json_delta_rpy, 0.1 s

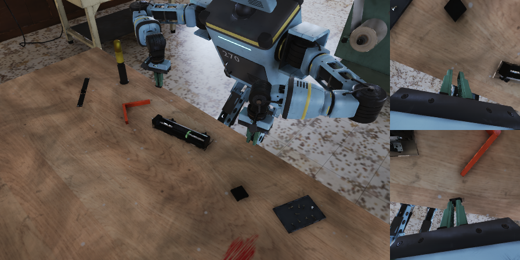R 369 -270 91, 0 0 -100, 40 -92 0, 7. L 401 289 121, 0 1 -100, 22 -97 -1, 14. Base. Camera 1092 660 879, -53 -50 -68, -70 72 1

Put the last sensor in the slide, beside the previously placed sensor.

{"right": {"position": {"x": 11.5, "y": 18.5, "z": -1.7}, "rotation": {"roll": 0.0, "pitch": -0.1, "yaw": -1.5}, "grip": 0.00}}
